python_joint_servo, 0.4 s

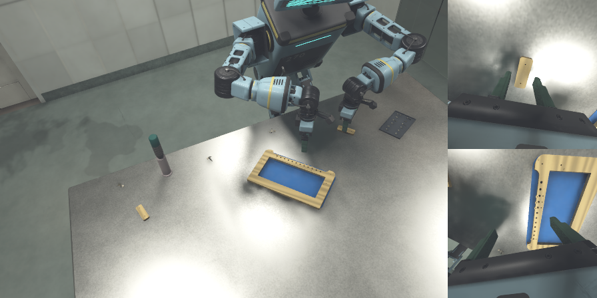R joints 132 42 -102 100 97 -84 2, 530 -215 132, 1 -1 -100, 82 -57 1, 110. L joints 116 17 -97 100 84 -83 122, 463 25 39, -1 0 -100, 62 -78 0, 46. Torso joints 351. Base. Camera 1363 -723 1197, -65 13 -75, 33 94 -12
right.servo_j([2.311, 0.739, -1.786, 1.749, 1.700, -1.465, 0.029])
right.gripper.move(0.110)
left.servo_j([2.021, 0.305, -1.687, 1.745, 1.462, -1.445, 2.124])
left.gripper.move(0.046)
torso.move(0.351)
base.move(0.000, 0.000, 0.000)

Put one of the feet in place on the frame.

left.servo_j([2.011, 0.306, -1.692, 1.744, 1.448, -1.436, 2.125])
